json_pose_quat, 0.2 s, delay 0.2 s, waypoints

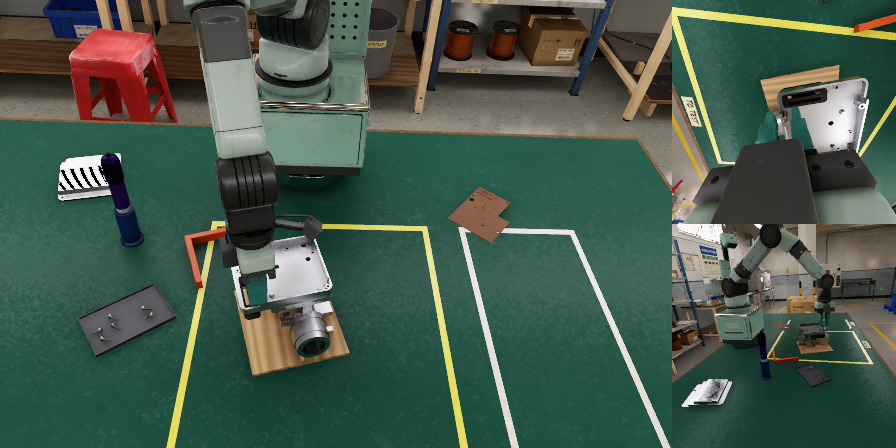R 516 -70 162, 1 0 -100, -96 -27 -1, 21. Camera 1090 14 869, -72 4 -70, 1 100 5
{"arm": {"position": [0.516, -0.070, 0.162], "rotation": [0.004, -0.797, 0.604, -0.001], "gripper": 0.021}}

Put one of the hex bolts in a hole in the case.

{"arm": {"position": [0.516, -0.070, 0.161], "rotation": [0.006, -0.797, 0.604, 0.003], "gripper": 0.014}}
